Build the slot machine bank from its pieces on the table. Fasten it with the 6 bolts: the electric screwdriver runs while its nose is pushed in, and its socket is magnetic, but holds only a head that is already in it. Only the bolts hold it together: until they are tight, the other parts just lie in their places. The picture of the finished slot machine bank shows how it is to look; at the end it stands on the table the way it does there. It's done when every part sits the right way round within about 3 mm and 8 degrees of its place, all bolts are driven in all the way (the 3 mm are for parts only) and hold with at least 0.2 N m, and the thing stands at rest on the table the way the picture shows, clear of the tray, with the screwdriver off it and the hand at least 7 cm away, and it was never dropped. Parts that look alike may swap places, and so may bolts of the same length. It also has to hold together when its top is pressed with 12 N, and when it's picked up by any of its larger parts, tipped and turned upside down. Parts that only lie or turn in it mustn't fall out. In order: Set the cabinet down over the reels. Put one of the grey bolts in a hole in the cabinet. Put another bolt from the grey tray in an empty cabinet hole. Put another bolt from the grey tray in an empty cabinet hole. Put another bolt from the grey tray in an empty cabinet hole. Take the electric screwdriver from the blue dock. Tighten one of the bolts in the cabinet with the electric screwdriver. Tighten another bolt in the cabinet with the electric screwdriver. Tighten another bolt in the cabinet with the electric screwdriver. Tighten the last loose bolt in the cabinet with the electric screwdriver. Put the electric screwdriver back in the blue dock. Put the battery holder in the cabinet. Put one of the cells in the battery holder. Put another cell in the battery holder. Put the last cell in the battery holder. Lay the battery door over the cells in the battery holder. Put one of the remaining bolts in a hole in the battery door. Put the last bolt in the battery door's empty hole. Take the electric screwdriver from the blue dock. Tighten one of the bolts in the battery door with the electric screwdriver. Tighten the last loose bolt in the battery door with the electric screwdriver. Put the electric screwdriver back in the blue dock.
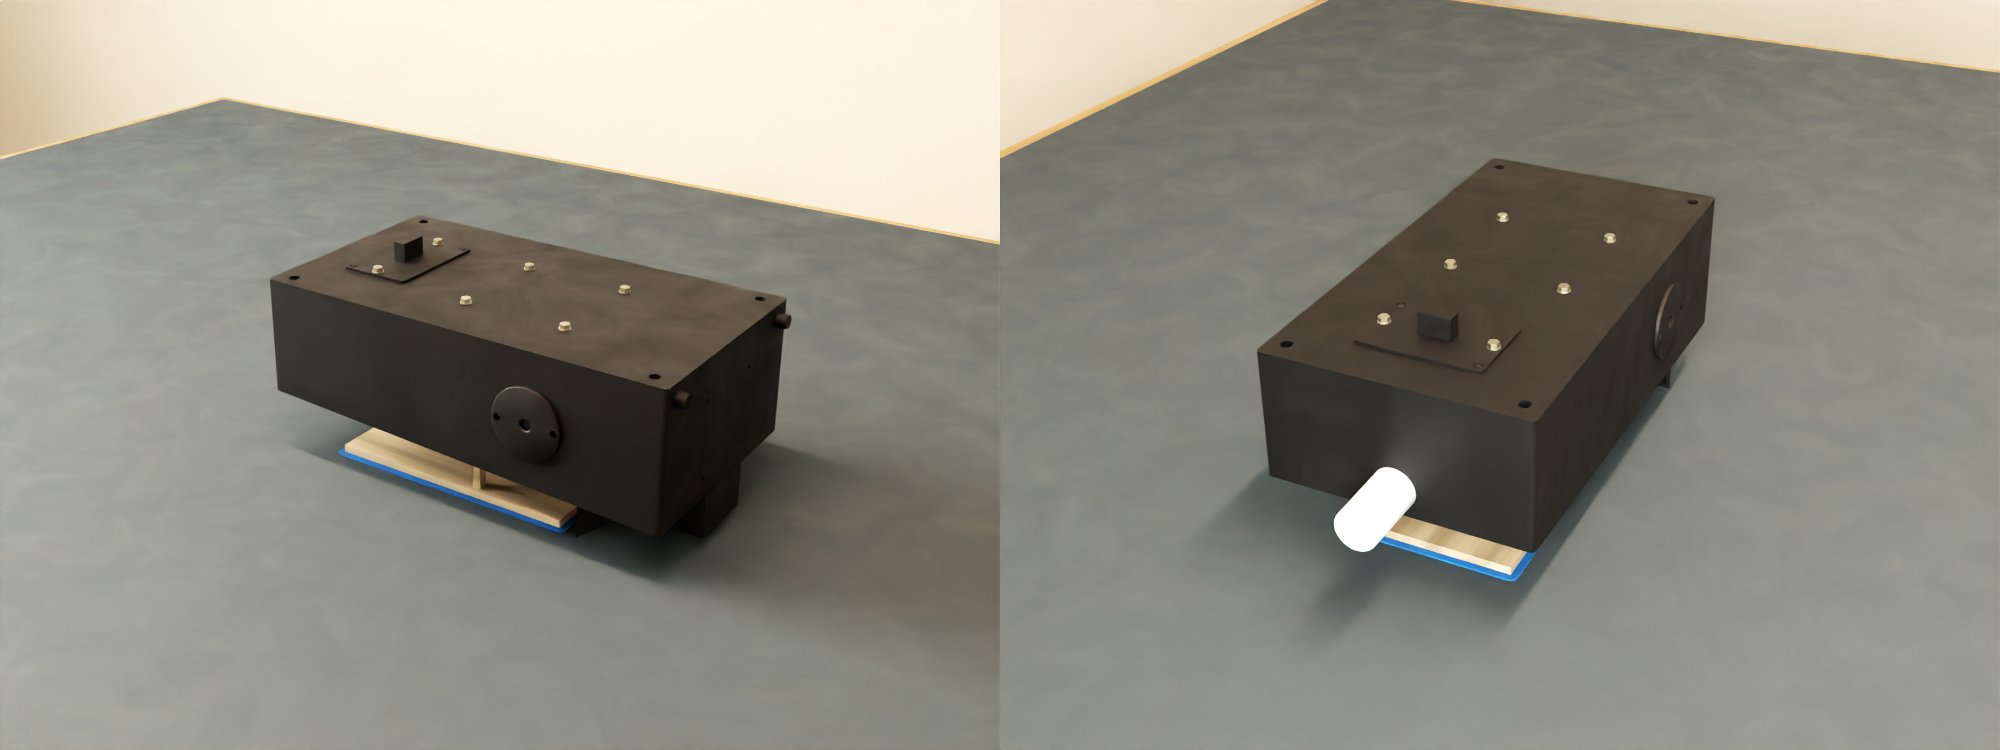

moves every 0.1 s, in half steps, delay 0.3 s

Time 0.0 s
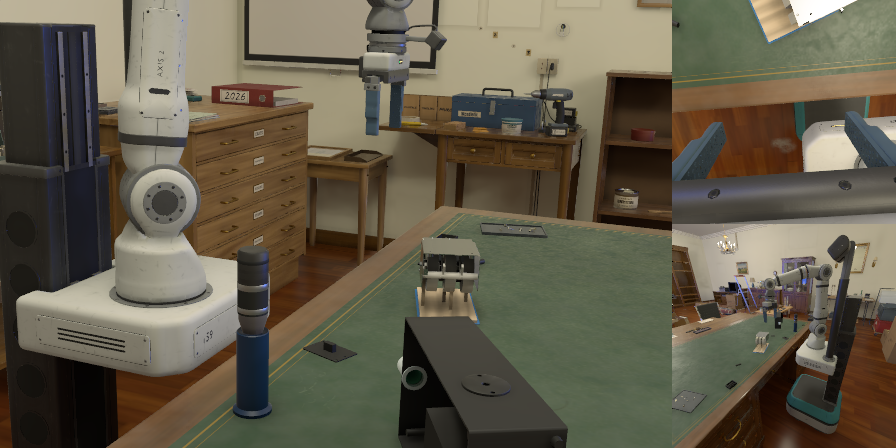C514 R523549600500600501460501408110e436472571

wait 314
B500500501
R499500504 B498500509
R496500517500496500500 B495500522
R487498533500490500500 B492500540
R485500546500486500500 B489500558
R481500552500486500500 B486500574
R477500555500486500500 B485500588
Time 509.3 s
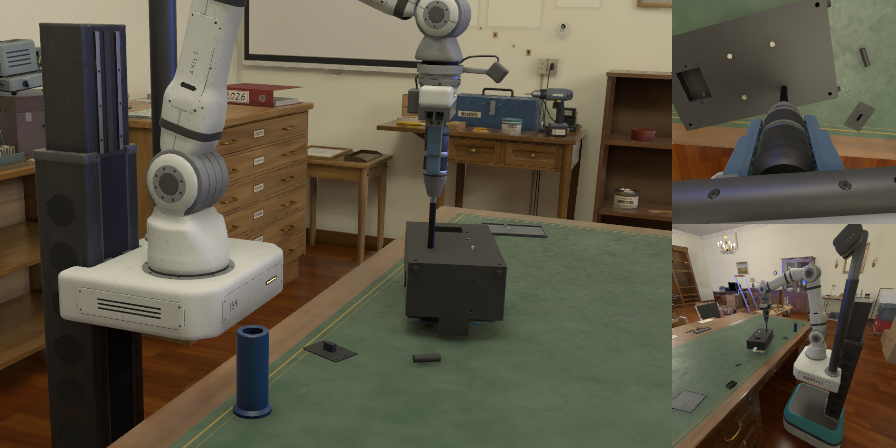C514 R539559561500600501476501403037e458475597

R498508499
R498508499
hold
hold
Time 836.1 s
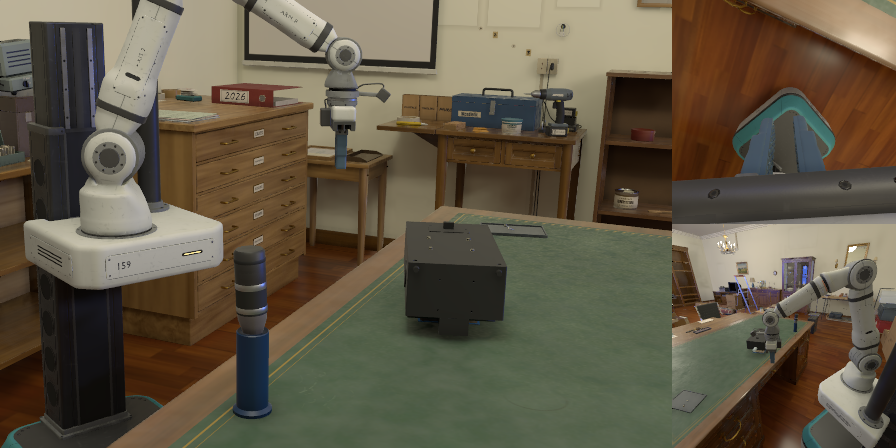C514 R506578683500600500510500401017e425478672

R504504427502516501500
R501502442500512500500 B505493506
R497498469500506500500 B513493511
R501502496 B521493520
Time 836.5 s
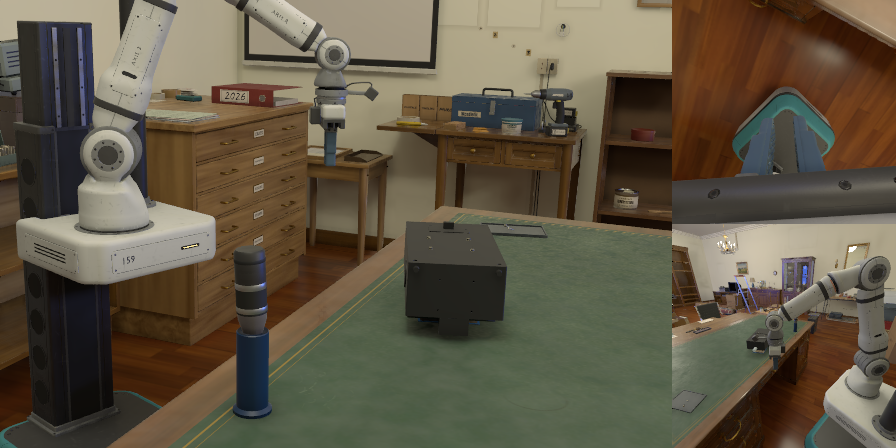C514 R502579687500600500509500400017e420478681

R501502516499496502500 B529494531
R498500530500492500500 B537495544
R499500543500490500500 B543497559
R496500551500488500500 B549499570
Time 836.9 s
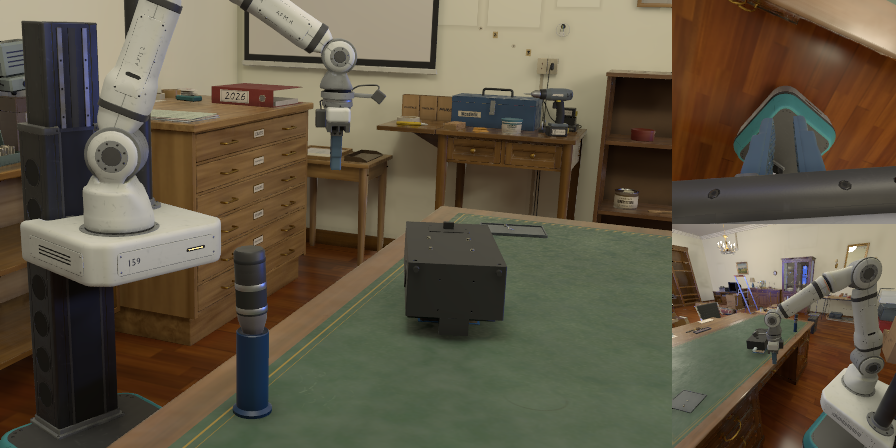C514 R505579678500600501506501400017e422477676

R498500549500488500500 B554500577
R497502539500492500500 B557502580
R498500528500494500500 B557503581
R498500518 B556505580
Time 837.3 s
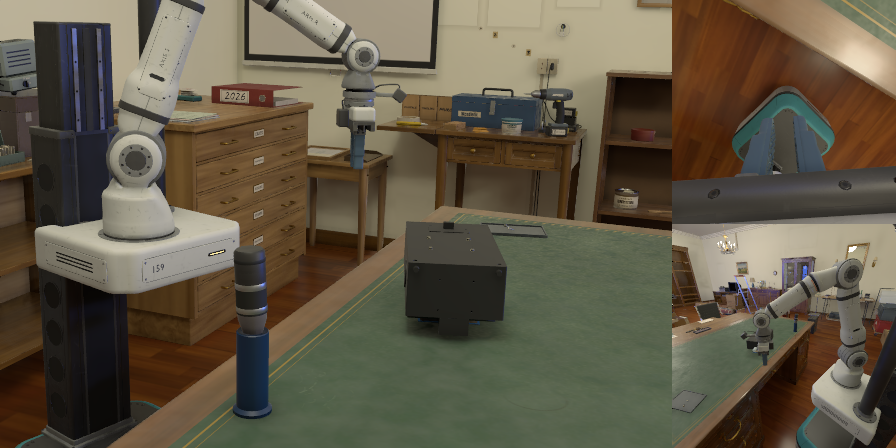C514 R518579685500600500520500402017e435477670

R502500508 B555507576
R507502500500502500500 B552507569
R508498491500504500500 B547508561
R513498485500506500500 B542510551
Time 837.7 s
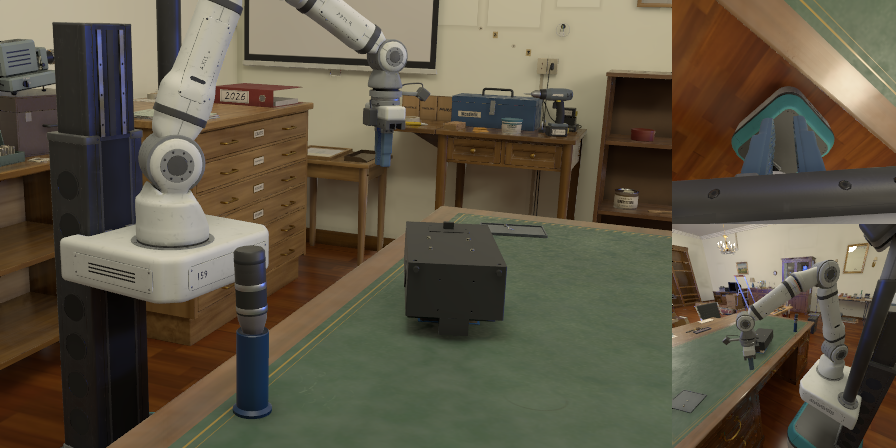C514 R532579694500600500537500407017e453478664

R519500476500508500500 B535510538
R520498468500510500500 B528510523
R523500460500512500500 B519511508
R524502458500514500500 B510512498
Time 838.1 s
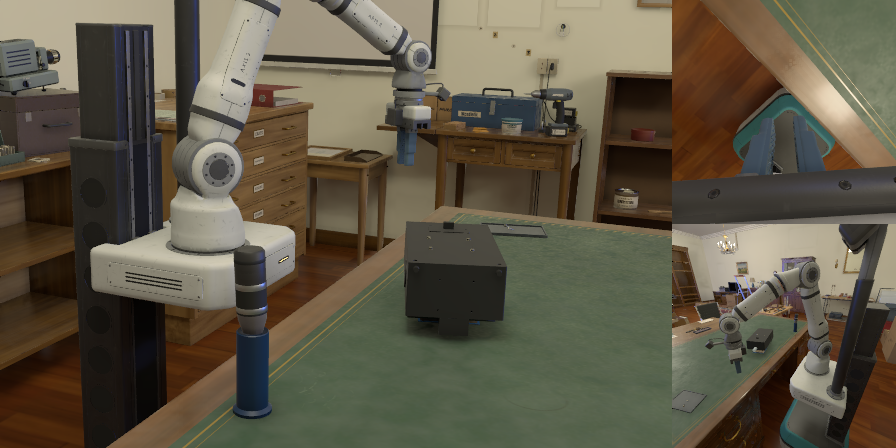C514 R545579700499600500548500412017e471478660

R520500460500512500500
R512496472500508500500
R507498486
R502500497
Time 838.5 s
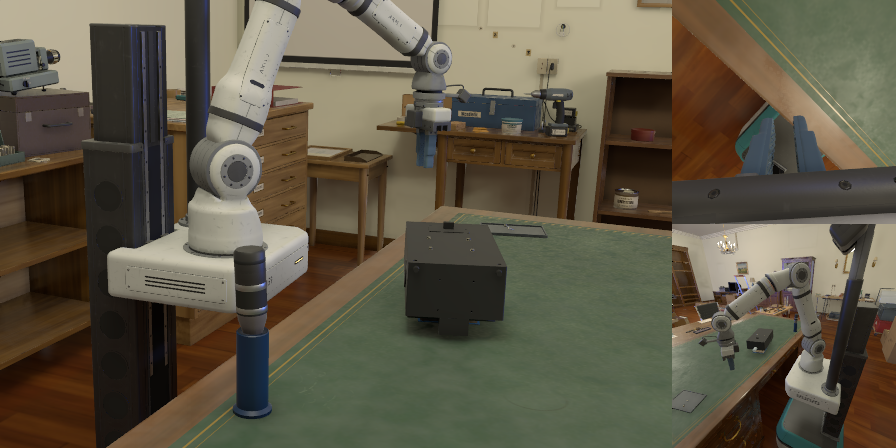C514 R555579692499600500543501410017e481478656

R498500503
R497500505
hold
R499500502
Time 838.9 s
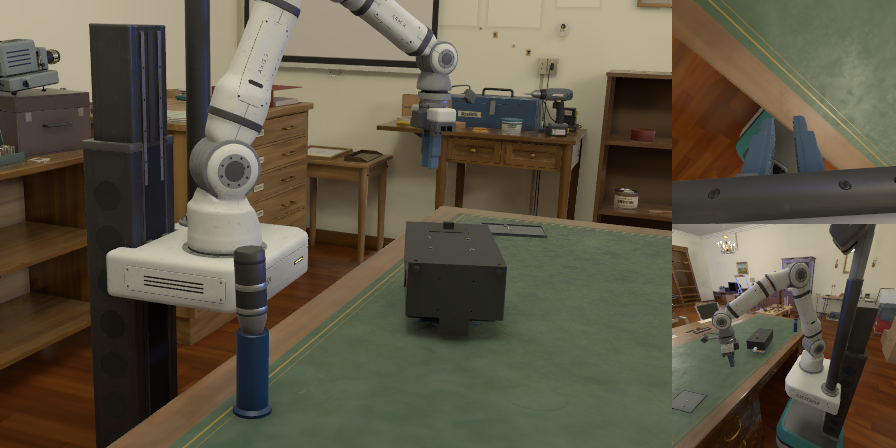C514 R556579690499600500541501409017e481478655

hold
hold
B500500500
hold
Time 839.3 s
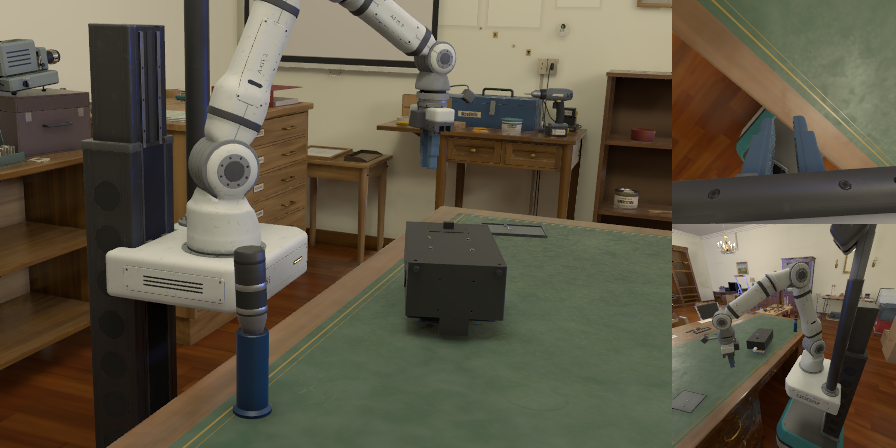C514 R555579690499600500541501409017e481478655

hold
hold
hold
hold
hold
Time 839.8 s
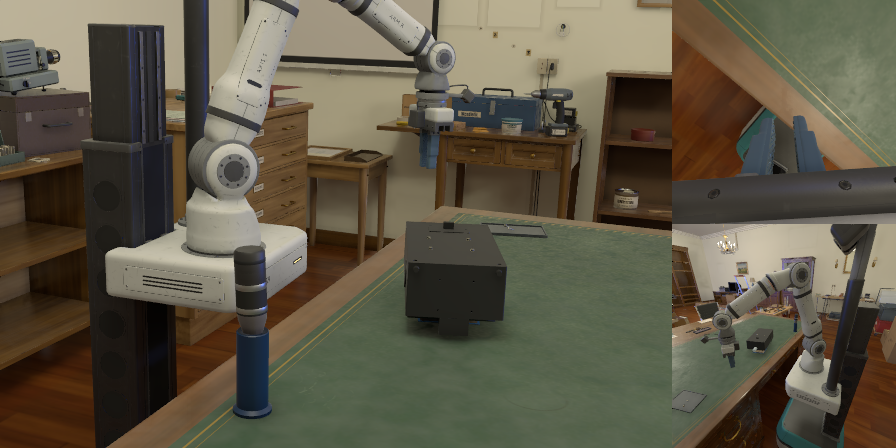C514 R555579690499600500541501409017e480478655

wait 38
R503502502
R515508510
R530516520500504500504
R547524527502516501500
R553526529503526502500
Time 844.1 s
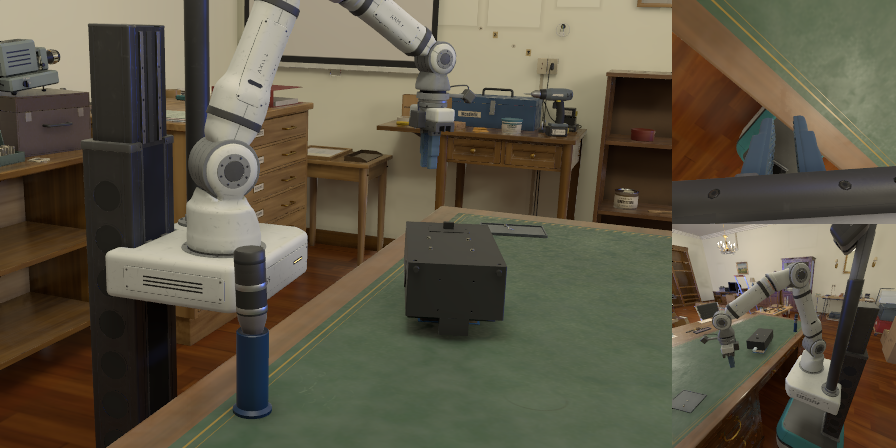C514 R556580691499600500541501409017e481478655

R550522527504532501500
R543518525504536501500
R537516523504538501500
R537516523504536501500
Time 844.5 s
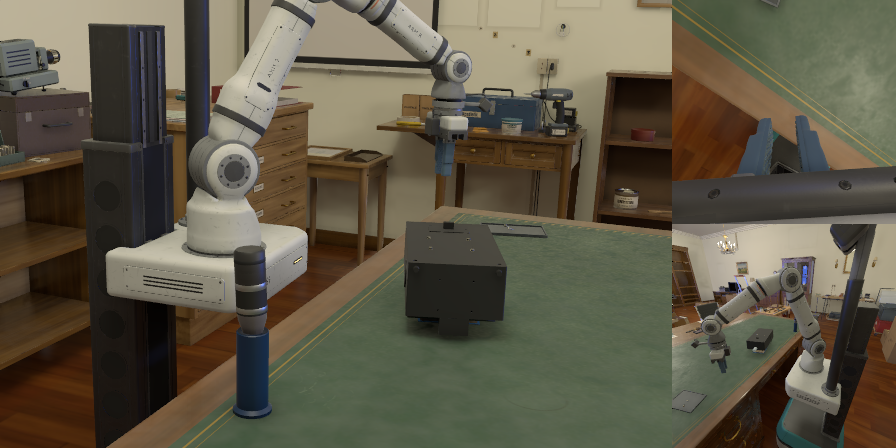C514 R566584696498600502529502404021e490483660

R536516525504536501500
R535516524504538501500
R537518520504538501500
R538516519506536502505
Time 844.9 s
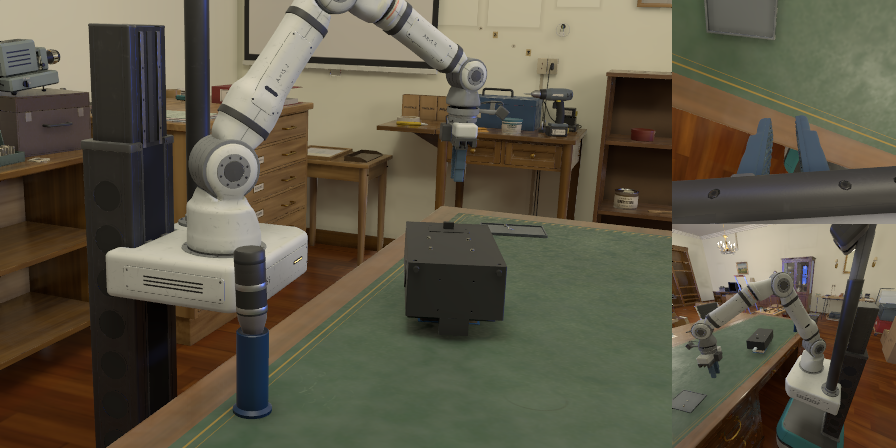C514 R574588701498600505502505400021e498488663

R538518519506536502500
R536518522504536501503
R536518522504536501500
R537518523504536501500
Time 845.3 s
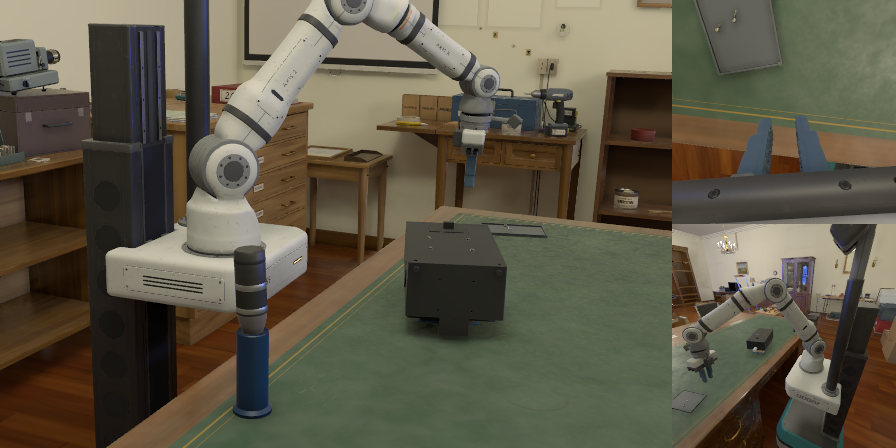C514 R582592705499600509474509404023e505493666

R539520522504536501500
R539520522504536501500
R536520522504538501500
R536522522506538502503
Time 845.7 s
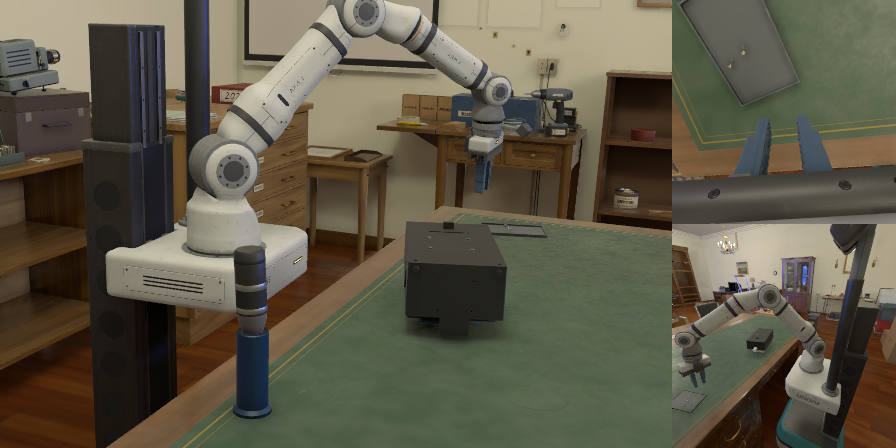C514 R590596709501599512449511414024e511499668

R537526523506536502500
R540534523504534501500
R542544524503526499500
R537546523502516501500
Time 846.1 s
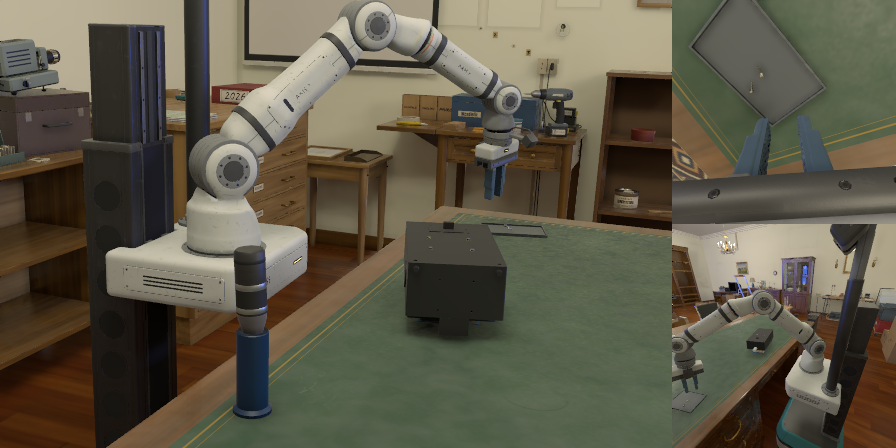C514 R598600714503599515428513432027e517505671

R526540515
R512528508501502498500
hold
R497504501
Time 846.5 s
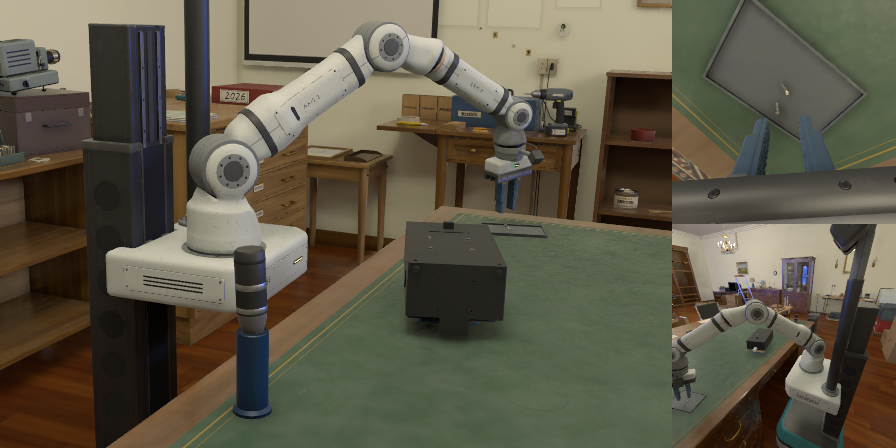C514 R606610718504599516417512445027e525515674

R500500500
hold
hold
hold
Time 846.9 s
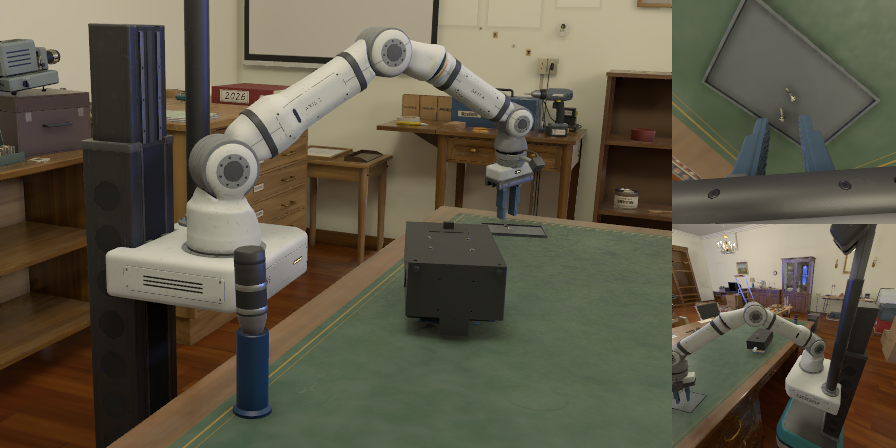C514 R607612719505599516417513446027e526518675

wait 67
R500500500500500500496
R498502503
R494508508500500500488
R495512511
R497512515
R499512512
R497512508
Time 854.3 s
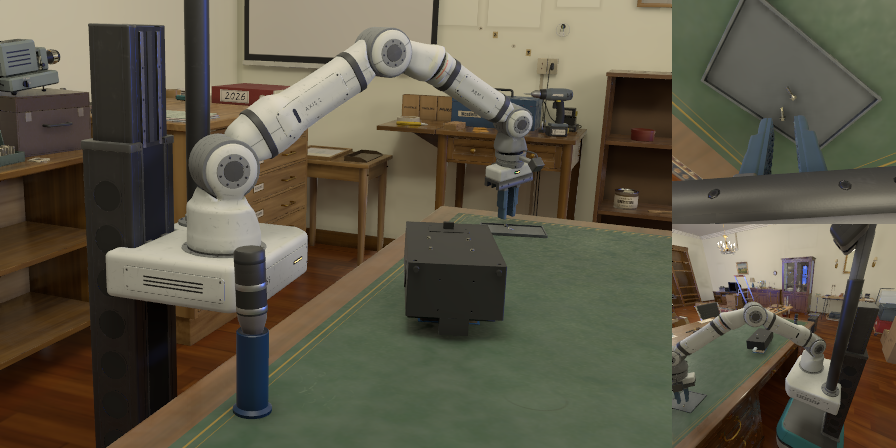C514 R607613720505598516417513446015e526518675

R498514503
R499512502500500500503
R500510500
R500506500
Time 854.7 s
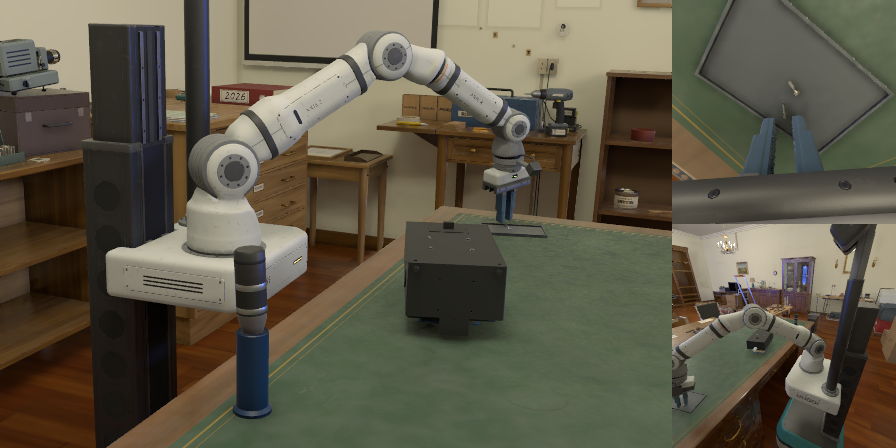C514 R606616722505598516417514446015e527520677

R500504500500500500495
R500502500500500500482
hold
hold
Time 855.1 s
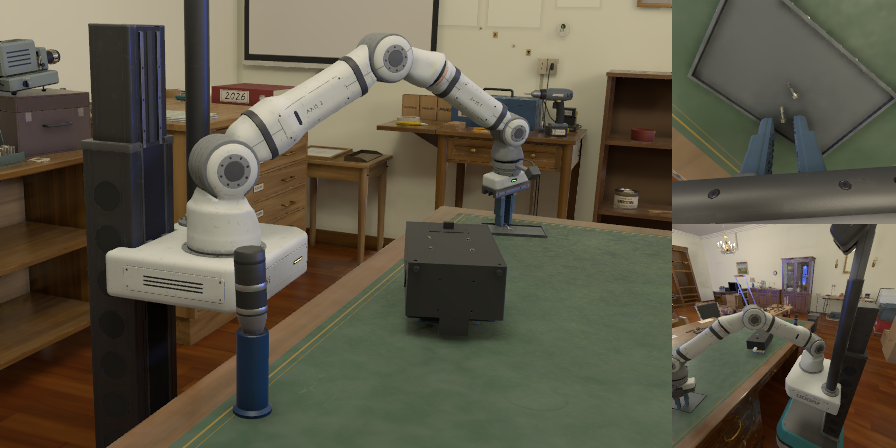C514 R606618722505599516417513446018e527521677

hold
hold
hold
hold
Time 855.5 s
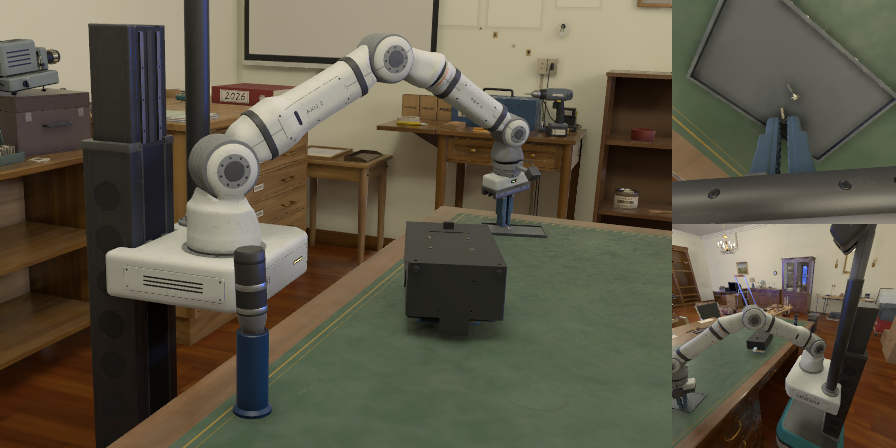C514 R606618722505599516417513446006e527521677

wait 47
R498494499
R499478494
R494464477499500502500
R486456447496500502500
R477456424492494504500
R472462413487482505500
R473472416483474508500
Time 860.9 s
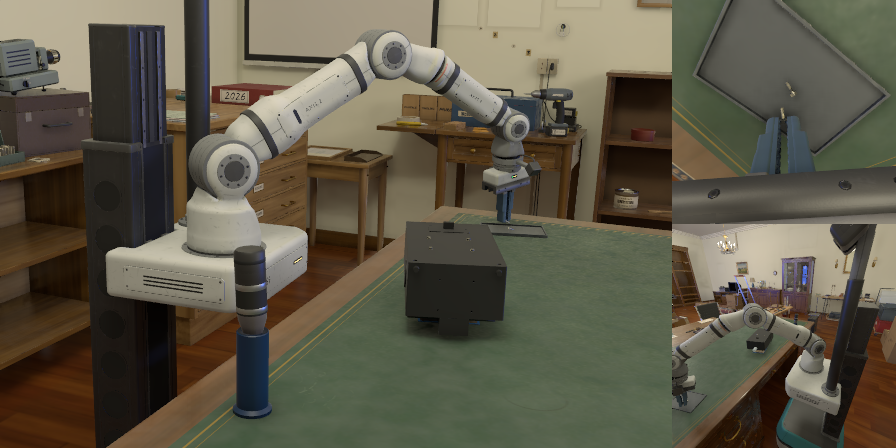C514 R606614720505599516417513446006e526518676

R477478428481470506500
R480484438483468508500
R480486445482466509500
R479486446483466510500
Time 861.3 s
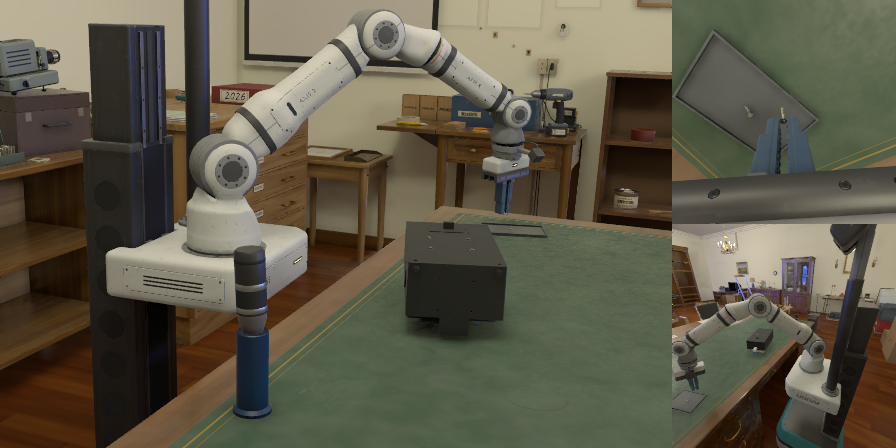C514 R600606704500600509423506436006e522509669

R479486449483468510500
R482486449483470510500
R485488448484470513500
R486486447485468514500
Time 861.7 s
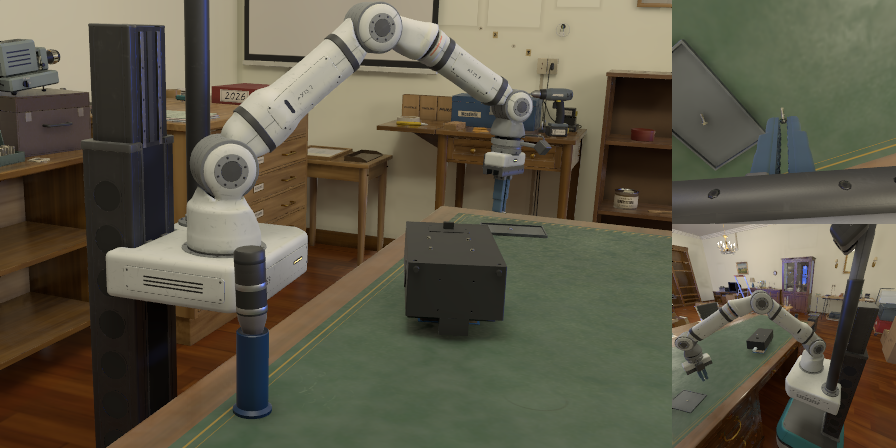C514 R595603690493600494444491418006e519505665

R483482447485468514500
R482482449484470516500
R481484446483472518500
R482488444485472519500
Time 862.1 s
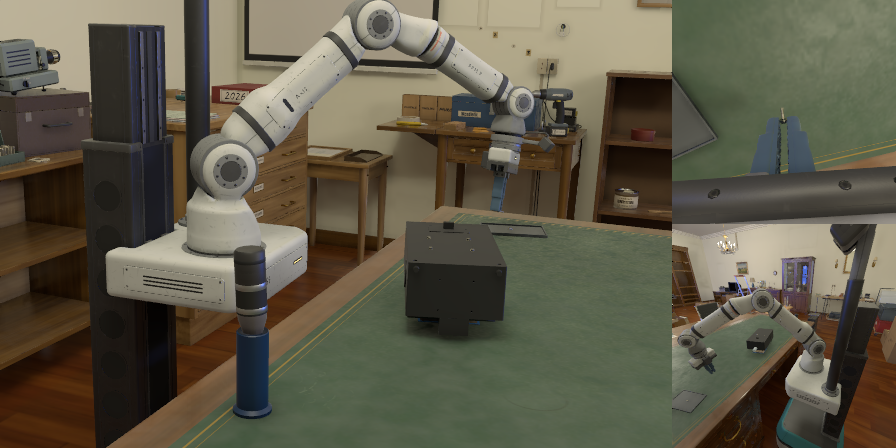C514 R592600680487598483462479410006e519504664

R483486447486472520500
R482484449485474521500
R480484448485474521500
R480484445487474523500
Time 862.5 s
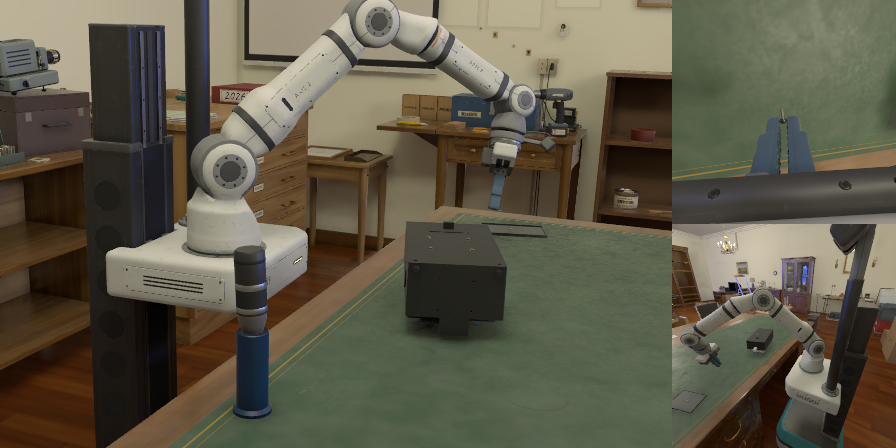C514 R587597669480593469486466407006e518503662

R481484446487476525500
R484484445486478527500
R486484447486478527500
R484484445486480527500
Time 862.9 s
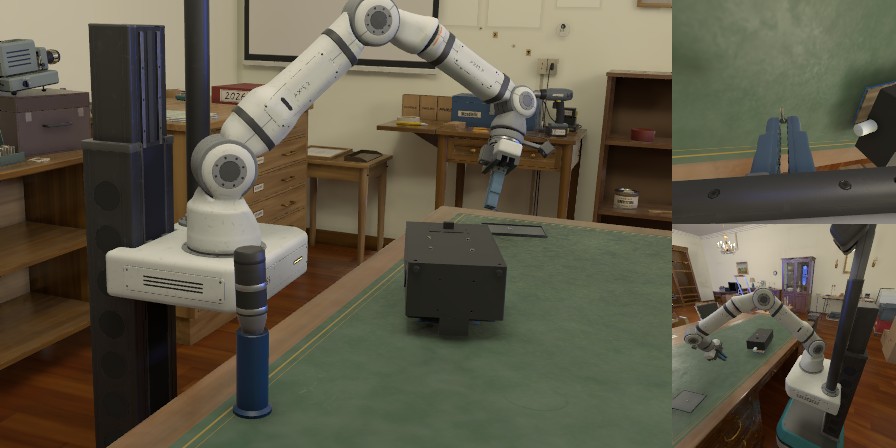C514 R583594658473586456511457410006e518502661

R484484445488480528500
R484484445488482531500
R483484447488484531500
R484486450490484532500
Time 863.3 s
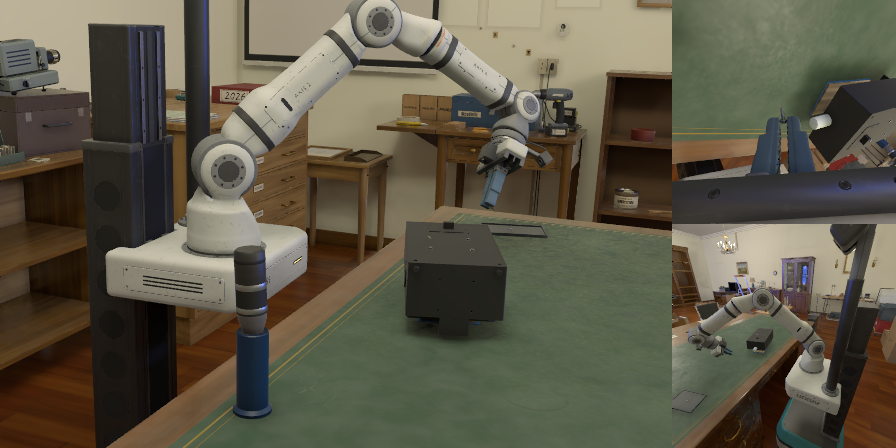C514 R579590646465575444534454418006e520503659

R484486450490486532500
R484484450489488534500
R482484451491490535500
R484484453492490536500
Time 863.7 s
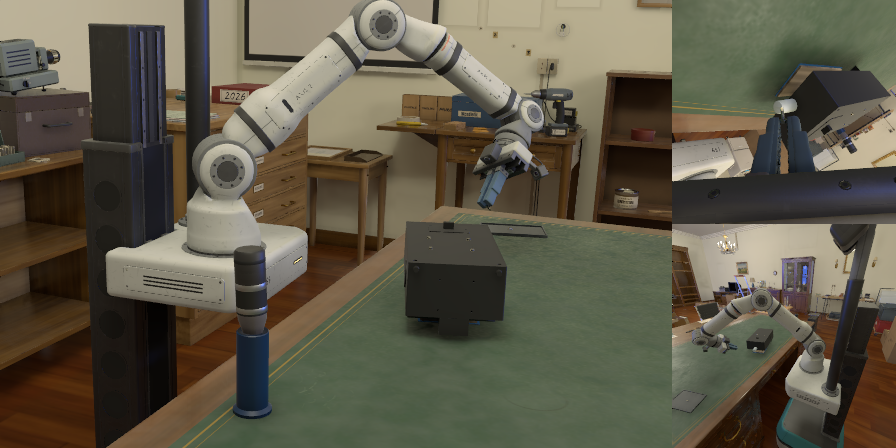C514 R576587635457562434554459427006e522505657

R482484451493492534500
R482484449493494534500
R479482442492498536500
R478480434494502537500
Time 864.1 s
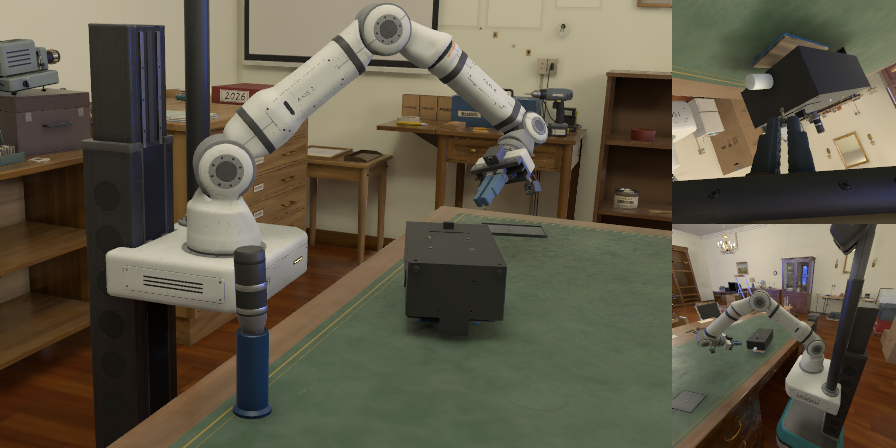C514 R572584625449546427569471434006e524507654

R473482423496506534500
R469488418497510529500
R470496421498512520500
R475504437499512512500
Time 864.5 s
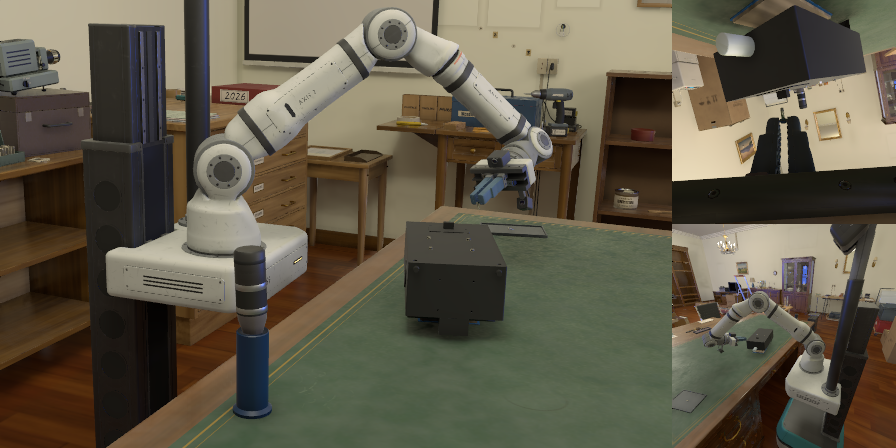C514 R566580610439527425576491435006e527509646

R484512460
R493516478
R497510491
hold
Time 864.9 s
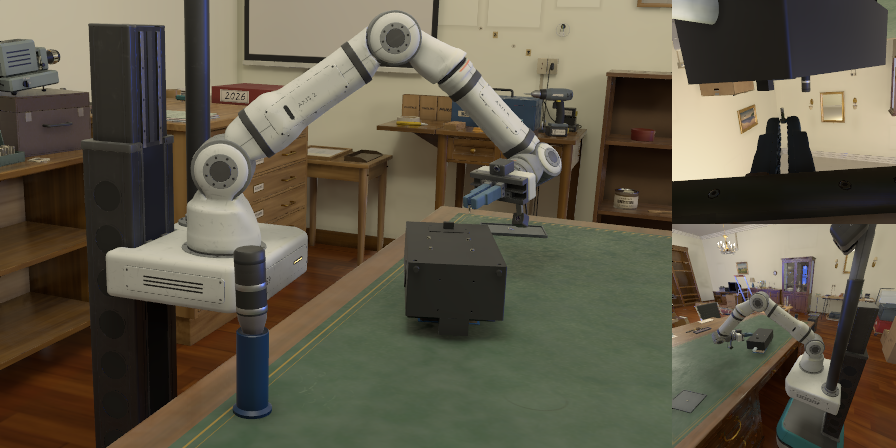C514 R560580596431518430571500430006e528510639

R499500502
hold
hold
hold
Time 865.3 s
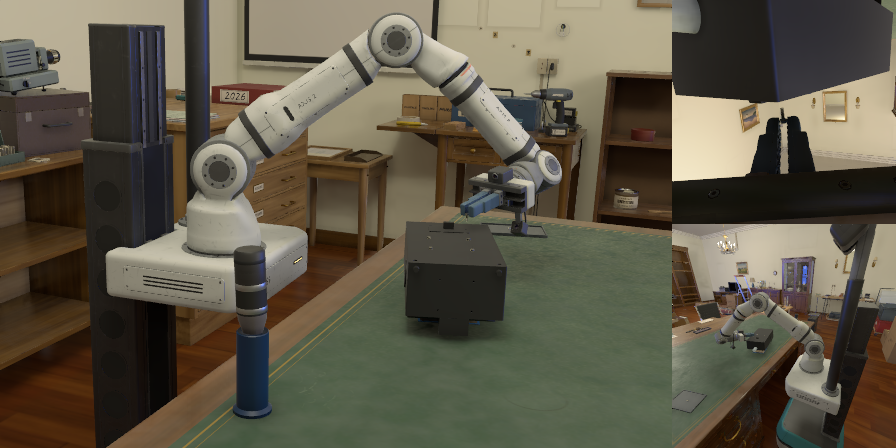C514 R559582593430518431571500429006e529511637

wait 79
R500502500
R502506501
R503510502501500498500
R502512504
R499510502
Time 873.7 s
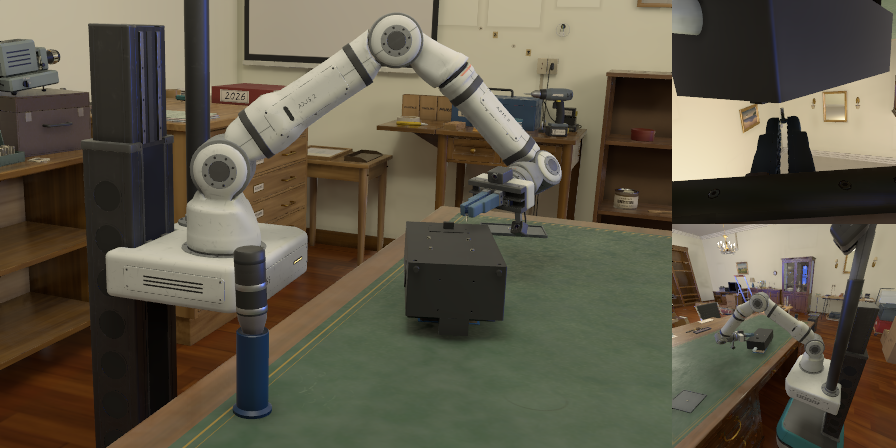C514 R559582593430518431571500429006e529511637

R498508499
R497506498
R497504498
R498502499
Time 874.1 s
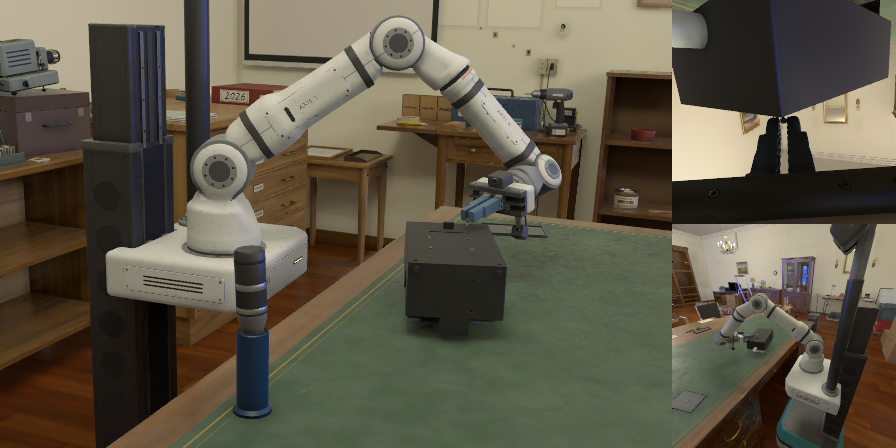C514 R560584594430518431571500429006e530512638

R498502499
hold
R499502497
hold
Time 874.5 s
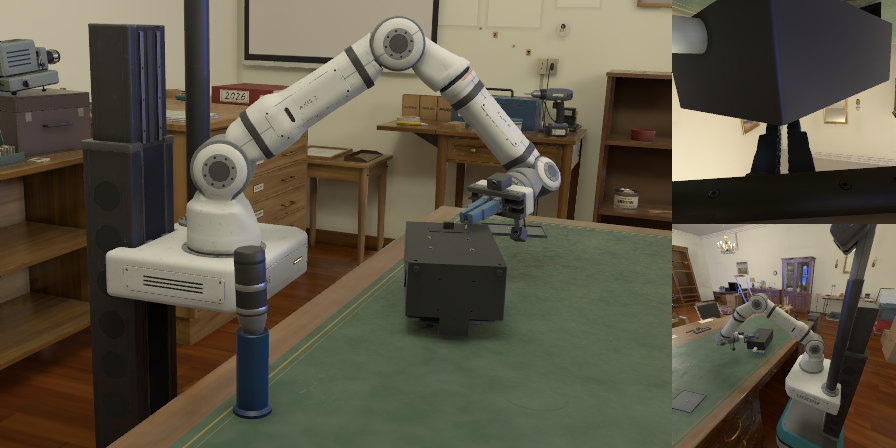C514 R559585594430519431571500429006e530513637

R498500499
hold
R498500503
R499502504
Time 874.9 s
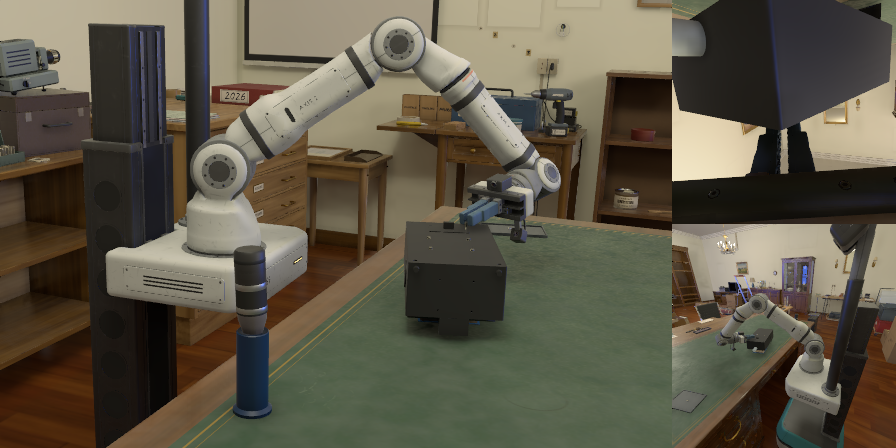C514 R559586593430519431571500429006e530513637

R502502504
R503502499
R504502498
R502502497
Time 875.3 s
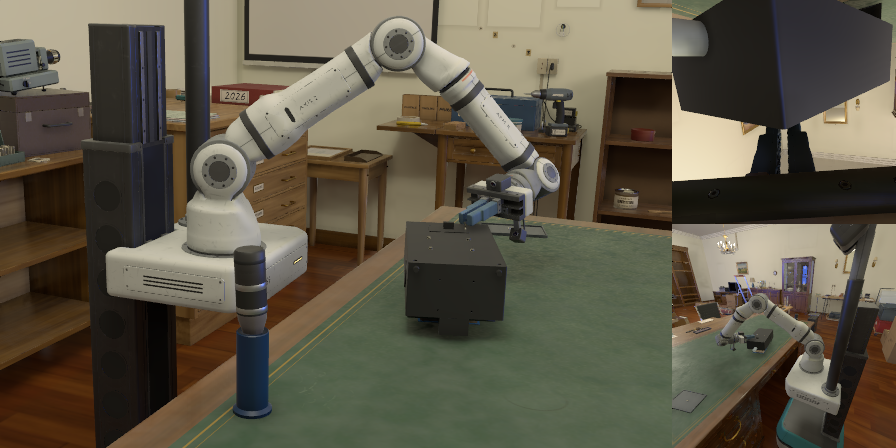C514 R559586594431518430571500429006e530513637

R499500497
R498500499
R497498501
hold
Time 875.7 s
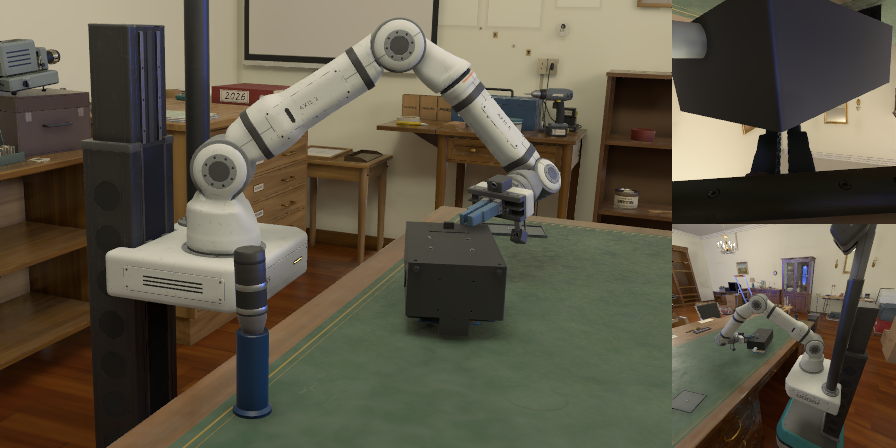C514 R559586593430518431570500429006e530513637

R501500503
hold
hold
R500500500
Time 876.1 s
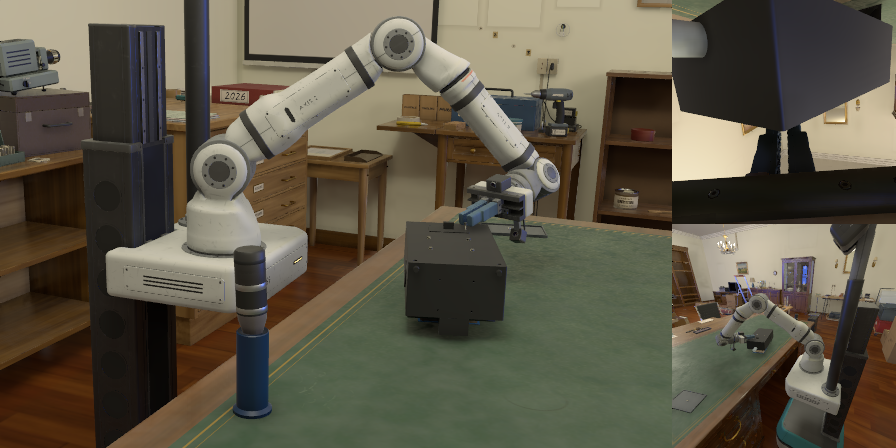C514 R559586593430519431571500429006e530513637

R499500497
R497500498
R497500501
hold
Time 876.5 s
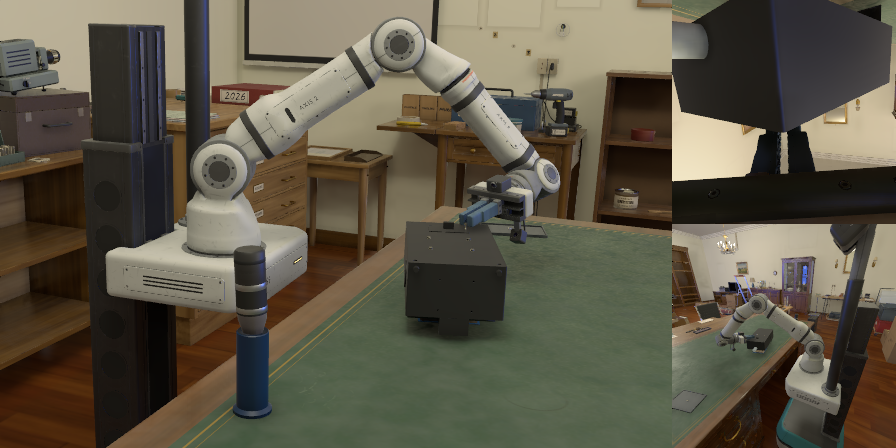C514 R559586593430519431571500429006e530513637

R499502502
hold
hold
R500500500
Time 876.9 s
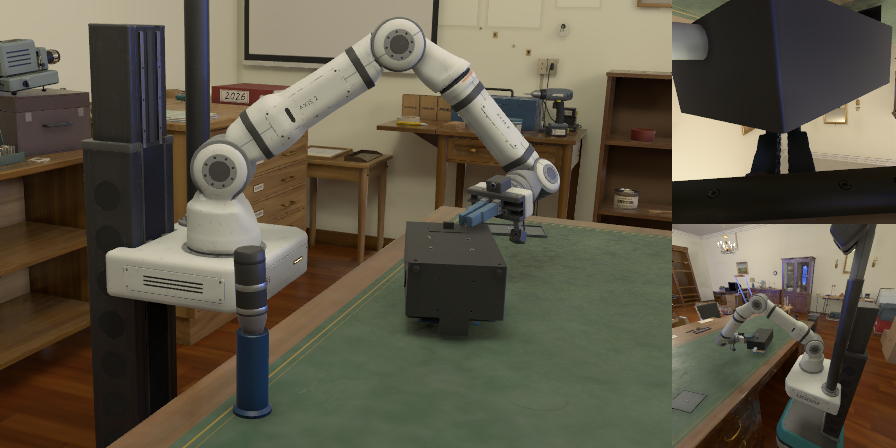C514 R559586593431519430571500429006e530513637

hold
hold
R500500500
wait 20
R499500502500500500514
R499500502500500500507
hold
hold
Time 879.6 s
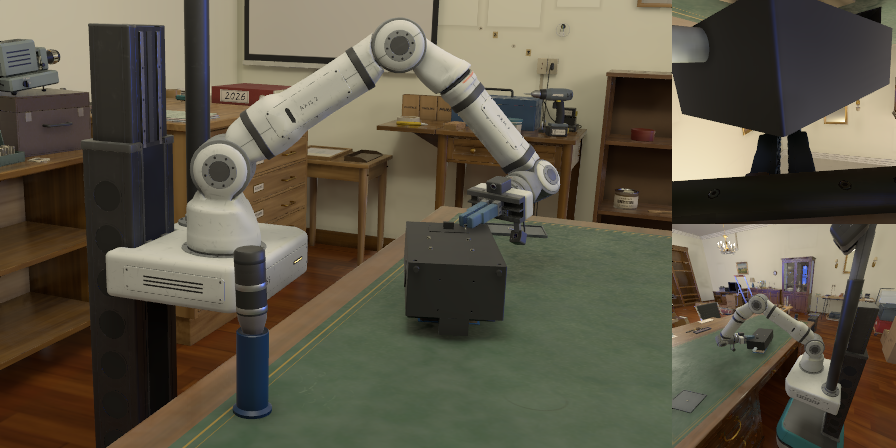C514 R559587594430519431571500429006e530513637

hold
hold
hold
hold
